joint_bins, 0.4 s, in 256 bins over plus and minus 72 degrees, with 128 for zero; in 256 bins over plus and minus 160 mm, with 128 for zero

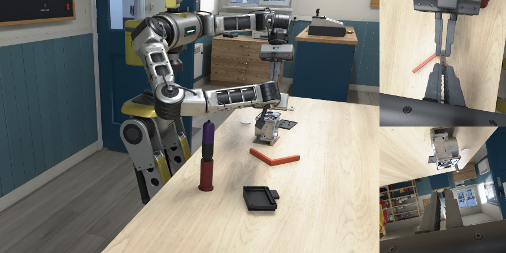R joints 43 45 -47 92 119 -67 -72, 444 -89 974, -8 90 -42, -100 -9 0, 9. L joints 96 22 -89 96 -80 67 -21, 440 -44 1055, 5 -43 -90, -100 5 -8, 6. Torso joints 444. Base. Camera 626 -1400 1338, -32 89 -33, 94 35 3

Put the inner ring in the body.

128 128 128 129 128 128 128 60 128 128 128 128 128 128 128 1 128 128 128 128
